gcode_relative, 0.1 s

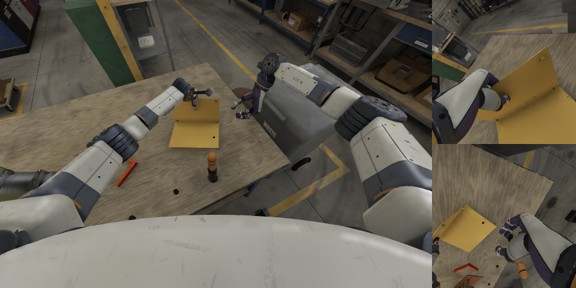R 604 -91 213, -18 86 -48, -18 -51 -84, 30, tips 15 24 124, 24 69 125, 6 69 125, -10 40 66, -21 39 60. L 731 112 112, -1 0 -100, -100 3 1, 0, tips 16 -41 124, 22 -50 125, 8 -51 125, -13 -51 121, -28 -52 110. Base. Head 0 58. Camera 120 0 716, 53 0 -85, 0 -100 0

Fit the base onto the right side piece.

T2 G91 G1 X-5.3 Y0.0 Z3.6 A0.1 B-1.9 C0.0 S0.0
